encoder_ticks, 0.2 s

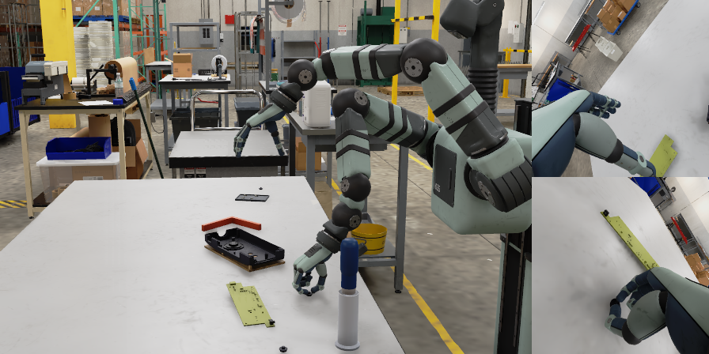R joints 118 -13 45 107 42 23 11, 454 53 3, 0 -1 -100, 97 25 0, 1, tips 14 30 90, 15 49 92, 5 37 62, -9 34 55. L joints 149 -9 46 73 49 -34 -5, 562 -19 328, 0 0 -100, -100 0 0, 81, tips 13 10 103, 18 -89 104, 3 -89 105, -11 -90 102. Torso joints 630. Base. Camera 638 1429 589, -6 -97 -22, -100 6 -1
3396,1901,2563,3265,2524,2306,2174,1,14,30,90,15,49,92,5,37,62,-9,34,55,3747,1949,2567,2875,2603,1659,1995,81,13,10,103,18,-89,104,3,-89,105,-11,-90,102,630,0,0,2048

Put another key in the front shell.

3392,1899,2561,3261,2521,2306,2172,1,14,30,90,15,49,92,5,37,62,-9,34,55,3746,1949,2567,2874,2603,1659,1995,81,13,10,103,18,-89,104,3,-89,105,-11,-90,102,630,0,0,2048
